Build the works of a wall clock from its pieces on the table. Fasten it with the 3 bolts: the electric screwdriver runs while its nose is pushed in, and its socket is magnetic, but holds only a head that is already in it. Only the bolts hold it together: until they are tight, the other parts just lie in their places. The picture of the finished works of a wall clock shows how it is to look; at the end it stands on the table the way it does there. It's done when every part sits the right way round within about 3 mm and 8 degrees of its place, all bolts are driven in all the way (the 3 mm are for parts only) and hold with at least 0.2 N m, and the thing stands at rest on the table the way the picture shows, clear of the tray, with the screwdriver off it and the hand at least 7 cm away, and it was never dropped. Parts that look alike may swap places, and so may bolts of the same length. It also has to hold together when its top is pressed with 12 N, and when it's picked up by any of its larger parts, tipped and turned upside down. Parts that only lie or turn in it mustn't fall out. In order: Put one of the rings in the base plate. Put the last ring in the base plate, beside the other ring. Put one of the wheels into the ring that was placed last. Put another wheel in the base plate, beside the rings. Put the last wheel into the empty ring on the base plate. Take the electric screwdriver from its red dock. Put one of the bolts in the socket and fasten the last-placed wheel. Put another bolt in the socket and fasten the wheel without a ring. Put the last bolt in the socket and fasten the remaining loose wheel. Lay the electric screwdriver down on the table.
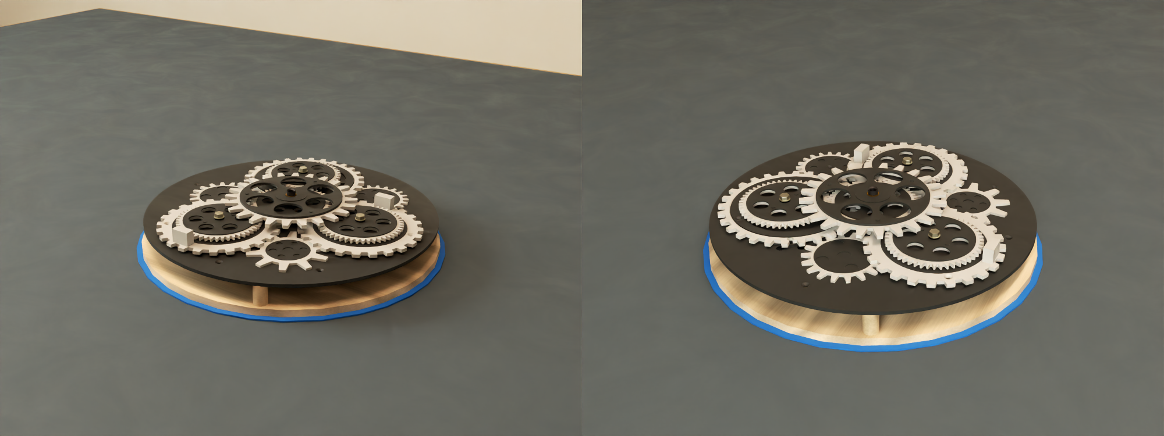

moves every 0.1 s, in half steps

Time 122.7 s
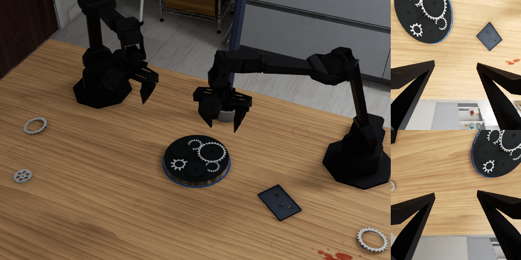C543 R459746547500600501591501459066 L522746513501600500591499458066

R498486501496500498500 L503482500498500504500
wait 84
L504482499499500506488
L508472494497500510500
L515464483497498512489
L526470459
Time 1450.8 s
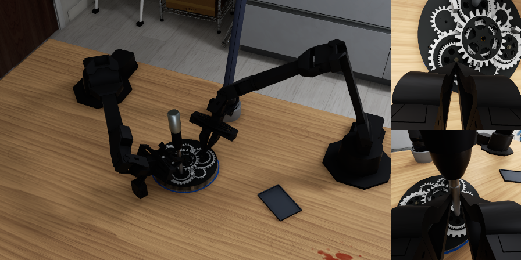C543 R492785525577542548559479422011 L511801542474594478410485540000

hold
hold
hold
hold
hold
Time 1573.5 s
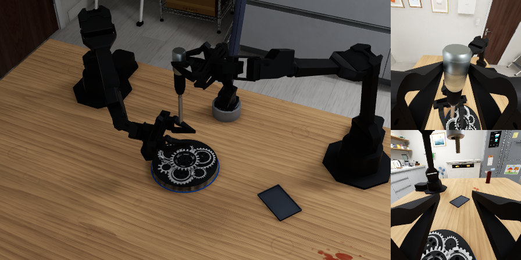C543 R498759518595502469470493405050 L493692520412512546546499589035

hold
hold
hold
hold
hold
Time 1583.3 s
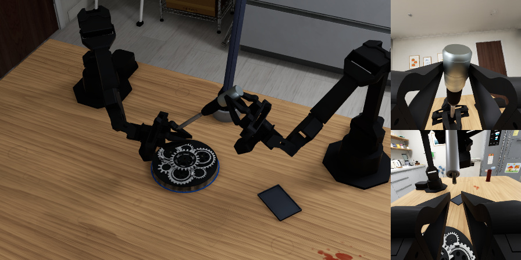C543 R496761519595503469470494405016 L526712507426440530528514595035

R440466512488504497500 L483476504496510498500
R440480492492508496500 L469476509494516492500
R444492465496514498500 L456476512493522485500
R448496444497518500500 L448476516491524479500
R452498431500522500500 L444476516490526475500
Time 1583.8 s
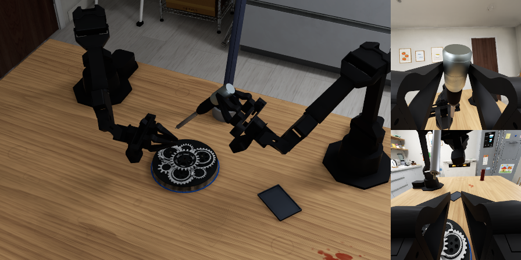C543 R485762516593503464464493407016 L519711508425447540540513591035

R455498421501524502500 L440476515489524473500
R452494418501526502500 L438476511486522470500
R454492424500524500500 L435476506485516468500
R456490435498520501500 L437478501485512466500
R466488451497516500500 L437476494485506466500
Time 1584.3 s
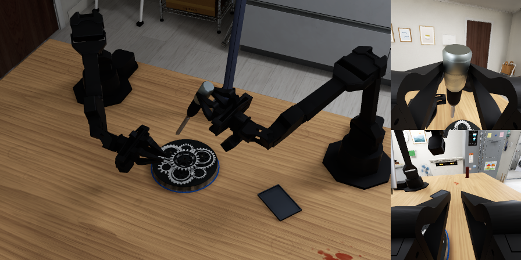C543 R477765503587506451451494413016 L507710510422469555556507583035

R475486466 L436474487483500465500
R485484478 L434468478484494467500
R492482486 L434464468482488468500
R500480490 L436456459485480471500
R507480489 L441450455484474477500
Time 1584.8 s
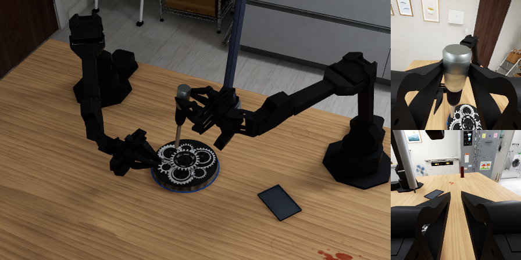C543 R474765499585506448448493415016 L495709506417494555555499584035

R514480486 L450444453486470483500
R525480483 L461442457488472489500
R532478479 L471444464491476495500
R535478480498500497500 L482450474493482501500
R535472483 L490458485494488502500
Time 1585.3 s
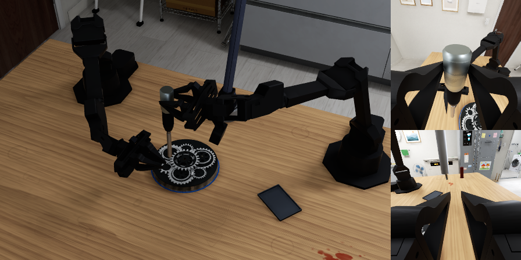C543 R478764497585506447448494415016 L485704497408511538538498592035

R529468485
R521452491493500498500
R510434497490500497500 L502470503498498507500
R506430501488500497500
R501430502
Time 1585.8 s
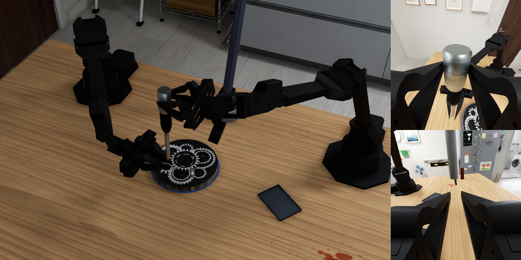C543 R481762495585506447448494415016 L484703495407512536536499593035

hold
L505470506
hold
hold
hold
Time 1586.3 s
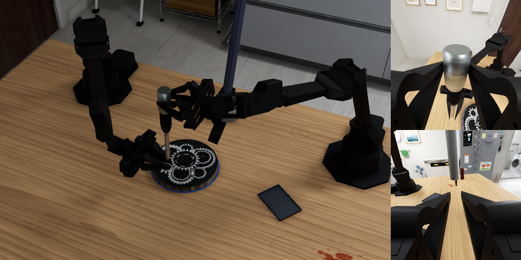C543 R481762495585506447448494415016 L484703495407512535536499593035

hold
hold
hold
hold
hold
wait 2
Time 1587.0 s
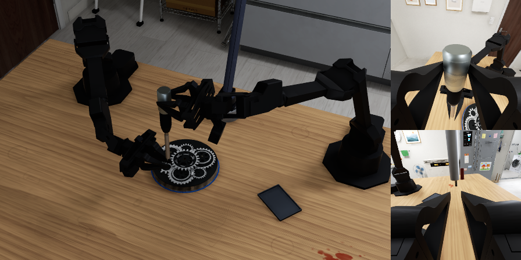C543 R481762495585506447448494415016 L484703495407512535536499593035

hold
hold
hold
hold
hold
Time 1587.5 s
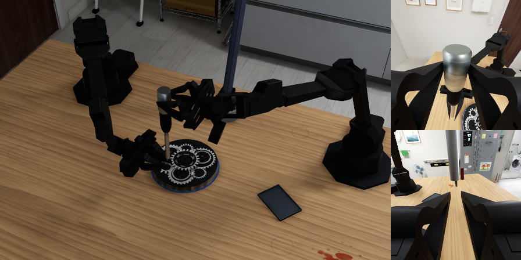C543 R481762495585506447448494415016 L484703495407512535536499593035

hold
hold
hold
hold
hold
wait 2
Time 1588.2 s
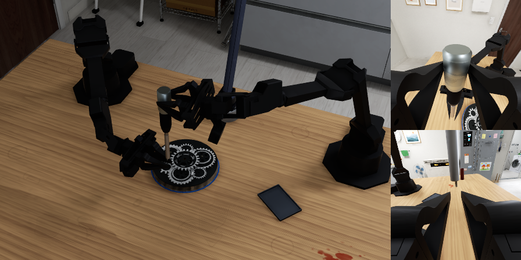C543 R481761495585506447448494415016 L484703495407512535536499593035

hold
hold
hold
hold
hold
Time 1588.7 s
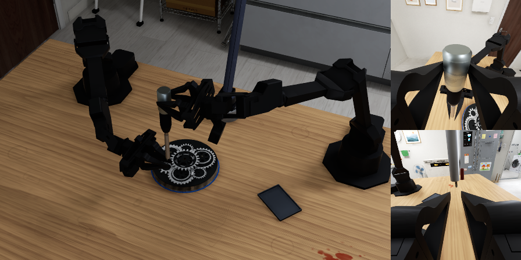C543 R481761495585506447448494415016 L484703495407512535536499593035

hold
hold
hold
hold
hold
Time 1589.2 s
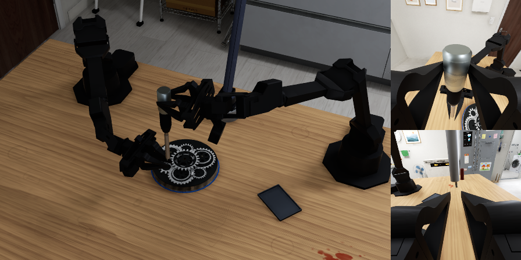C543 R481761495585506447448494415016 L484703495407512535536499593035

hold
hold
hold
hold
hold
hold
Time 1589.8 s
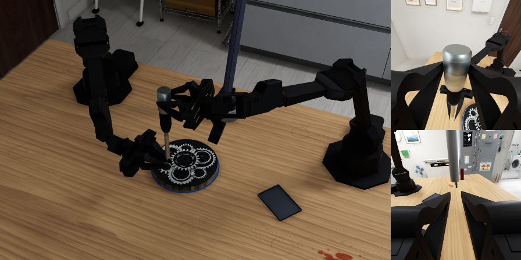C543 R481761495585506447448494415016 L484703495407512535536499593035

hold
hold
hold
hold
hold
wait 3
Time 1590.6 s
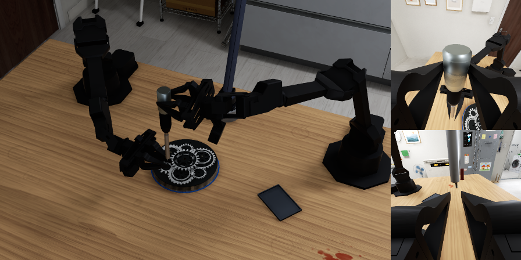C543 R482761495585506447448494415016 L484703495407512535535499593035

hold
hold
R501438504
hold
hold
hold
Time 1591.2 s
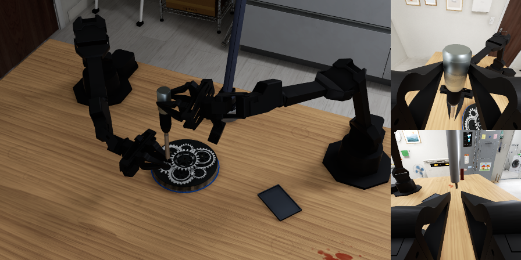C543 R482761495585506447448493415016 L484703495407512535535499593035

hold
hold
hold
hold
hold
hold
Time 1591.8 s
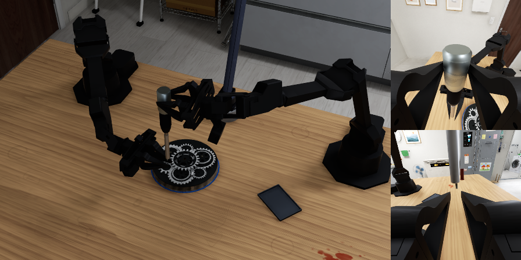C543 R482761495585506447448493415016 L484703495407512535535499593035

hold
hold
hold
hold
hold
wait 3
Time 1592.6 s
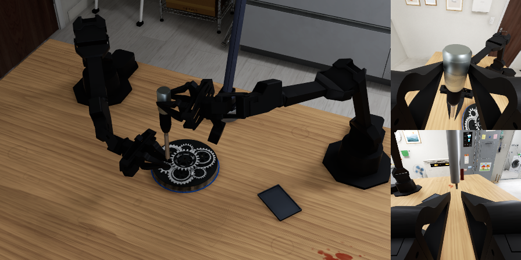C543 R482761495585506447448493415016 L484703495407512535535499593035

hold
hold
hold
hold
hold
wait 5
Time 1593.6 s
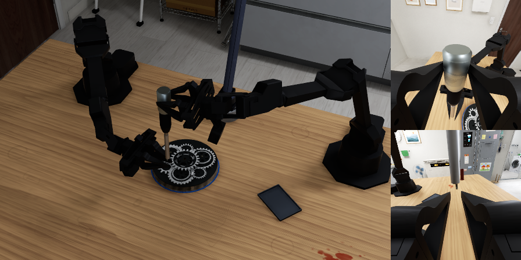C543 R482761495585506447448493415016 L484703495407512535535499593035

hold
hold
hold
hold
hold
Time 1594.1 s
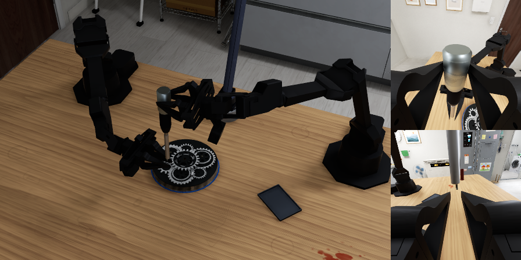C543 R482761495585506447448493415016 L484703495407512535535499593035

hold
hold
hold
hold
hold
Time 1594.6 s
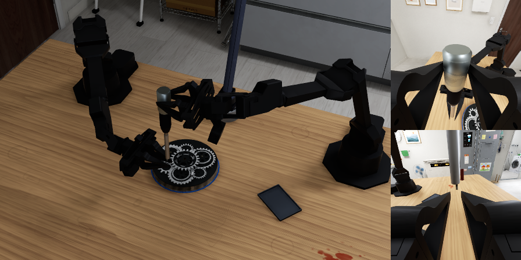C543 R482761495585506447448493415016 L484703495407512535535499593035

hold
hold
hold
hold
hold
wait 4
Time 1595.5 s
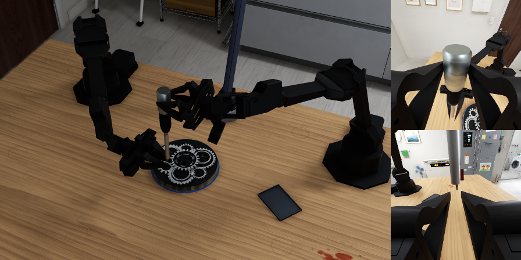C543 R482761495585506447448493415016 L484703495407512535535499593035

hold
hold
hold
hold
hold
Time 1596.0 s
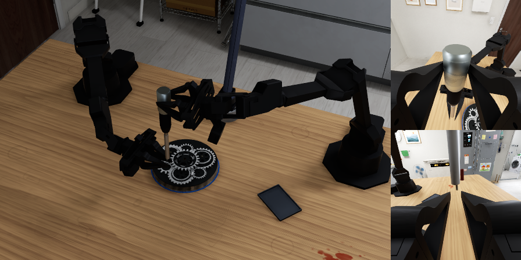C543 R482761495585505447448493415016 L484703495407512535535499593035

hold
hold
hold
hold
hold
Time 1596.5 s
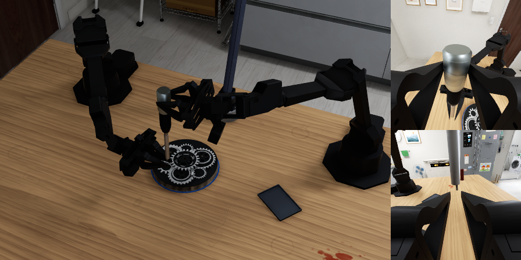C543 R482760495585505447448493415016 L484703495407512535535499593035

hold
hold
hold
hold
hold
hold
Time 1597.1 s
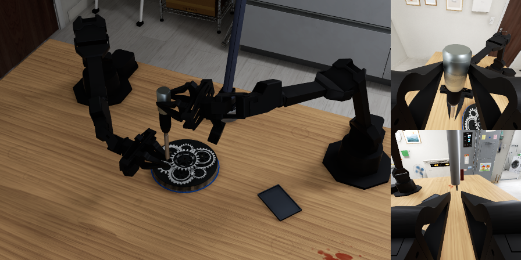C543 R482760495585505447448493415016 L484703495407512535535499593035

hold
R500442503
R496438501
R496434501
R494430499
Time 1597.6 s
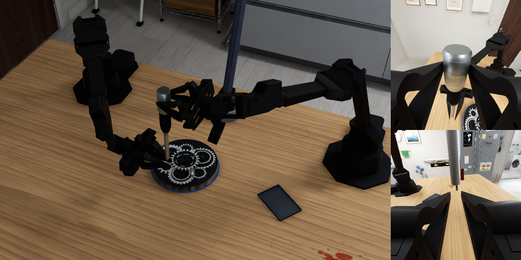C543 R481760495585506448448494415016 L484703495407512535535499593035

R494426499
R496424501
R496422501
R496422501
R496422501
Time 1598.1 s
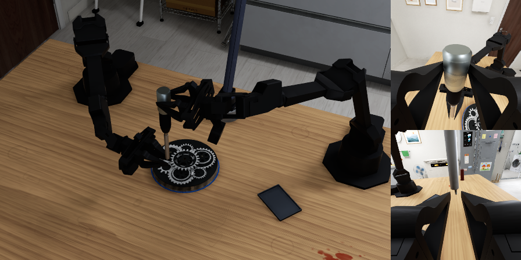C543 R481759495585506448448494415016 L484703495407512535535499593035

R498422501
R497424502
hold
hold
hold
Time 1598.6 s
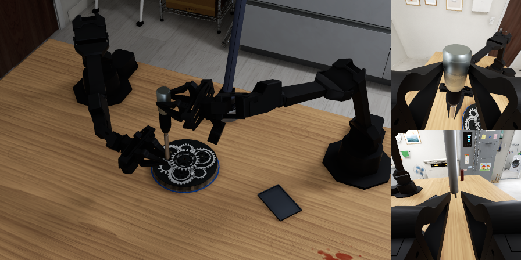C543 R481757495585506448448494415016 L484703495407512535535499593035

hold
hold
hold
hold
hold
hold
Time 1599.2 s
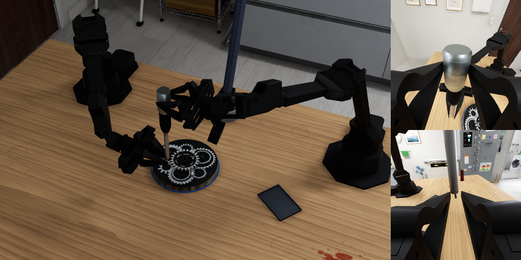C543 R481757495585506448448494415016 L484703495407512535535499593035

hold
hold
hold
hold
hold
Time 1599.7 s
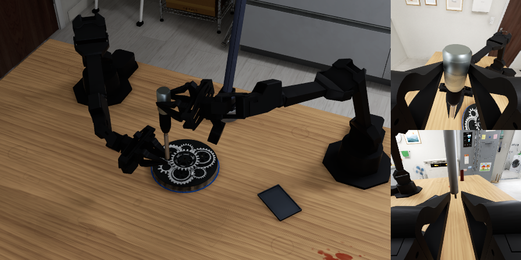C543 R481757495585506448448494415016 L484703495407512535535499593035

hold
hold
hold
hold
hold
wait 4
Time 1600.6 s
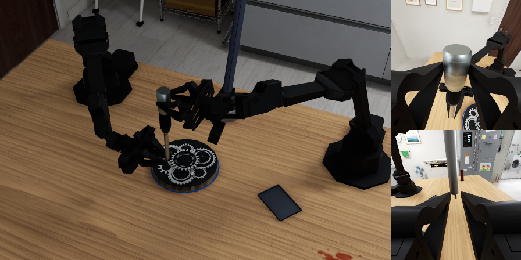C543 R481757495585506448448494415016 L484704495407512535535499593035

hold
hold
hold
hold
hold
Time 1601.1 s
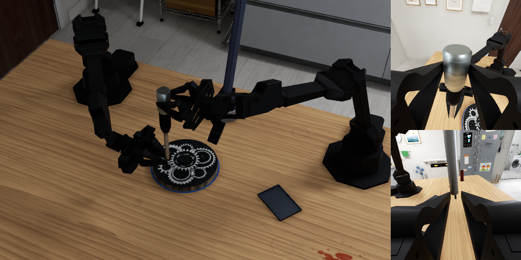C543 R481757495585506448448494415016 L484704495407512535535499593035

hold
hold
hold
hold
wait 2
R498436504
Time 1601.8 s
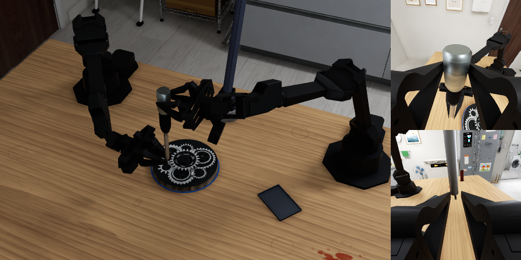C543 R481757495585506448448494415016 L484704495407512535535499594035

hold
hold
hold
hold
hold
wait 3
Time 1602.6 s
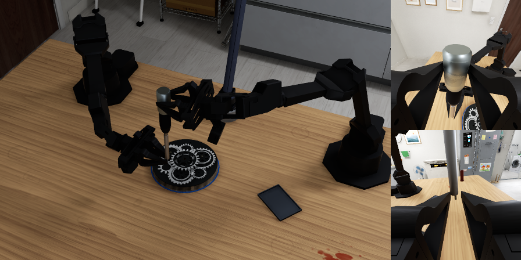C543 R481757495585506448448494415016 L484704495407512535535499594035

hold
hold
hold
hold
hold
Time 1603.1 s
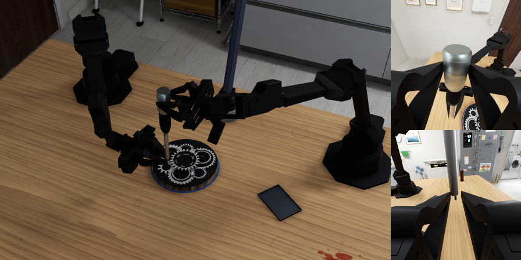C543 R481757495585506448448494415016 L484704495407512535535499594035

hold
hold
hold
hold
hold
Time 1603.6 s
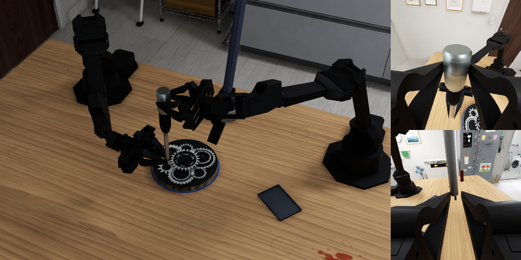C543 R481757495585506448448494415016 L484704495407512535535499594035

hold
hold
hold
hold
hold
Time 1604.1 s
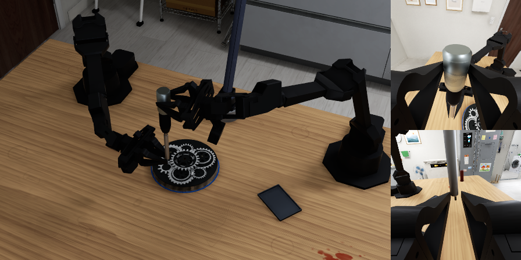C543 R481756495585506448448494415016 L484704495407512535535499594035

hold
hold
hold
hold
hold
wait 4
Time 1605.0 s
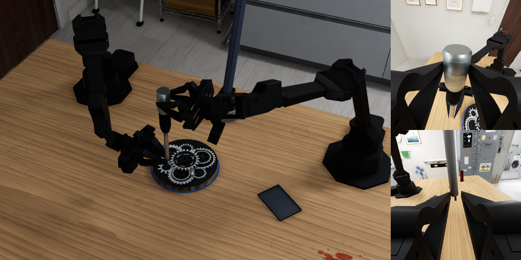C543 R481756495585506448448494415016 L484704495407512535535499594035

hold
hold
hold
hold
hold
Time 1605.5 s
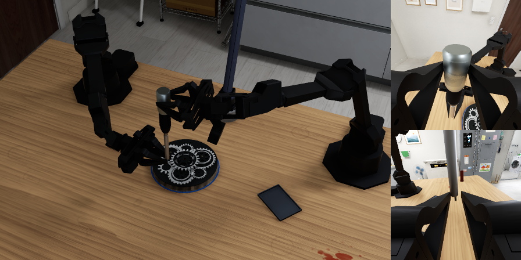C543 R481756495585506448448493415016 L483704495407512535535498594035

hold
hold
hold
R498440504490500497484
hold
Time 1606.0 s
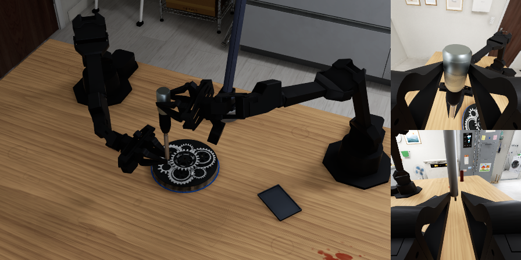C543 R481756495585506448448494415015 L483704495407512535535499594035

hold
hold
R497440502488502497500
hold
hold
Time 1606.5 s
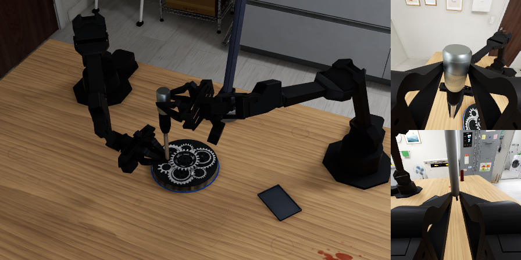C543 R481756495585506448448494415011 L483704495407512535535499593035

hold
hold
hold
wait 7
R498440504
hold
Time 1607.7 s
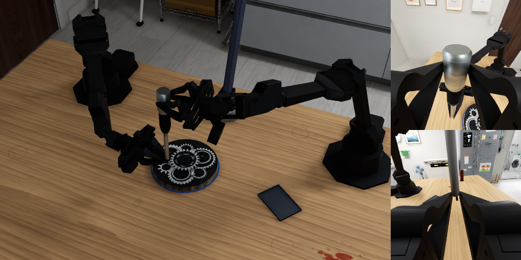C543 R481756495585506448448493415010 L483704495407512535535499593035

hold
hold
hold
hold
hold
hold
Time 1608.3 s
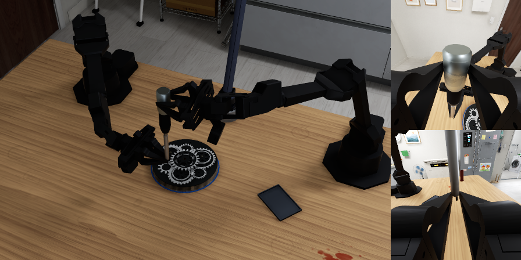C543 R481756495585506448448493415010 L483704495407512535535499593035

hold
hold
hold
hold
hold
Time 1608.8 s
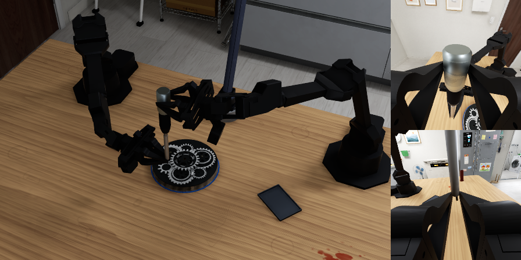C543 R481756495585506448448493415010 L483704495407512535535499594035

hold
hold
hold
hold
hold
